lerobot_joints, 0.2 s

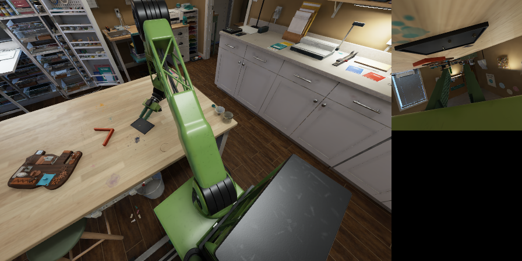R joints 15 50 112 52 78 15, 705 18 64, -29 88 -38, -95 -31 0, 29. Torso joints 555. Base. Camera -3 146 710, 48 -41 -78, -65 -76 0
{"j1.pos": 15.3, "j2.pos": 50.3, "j3.pos": 112.4, "j4.pos": 52.4, "j5.pos": 78.2, "j6.pos": 14.6, "grip.pos": 28, "t1.pos": 555.1, "forward.pos": 0.0, "left.pos": 0.0, "turn_left.pos": 0.0}

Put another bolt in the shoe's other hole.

{"j1.pos": 15.1, "j2.pos": 52.6, "j3.pos": 111.9, "j4.pos": 51.8, "j5.pos": 77.2, "j6.pos": 13.0, "grip.pos": 12, "t1.pos": 555.0, "forward.pos": -0.1, "left.pos": 0.3, "turn_left.pos": 0.0}
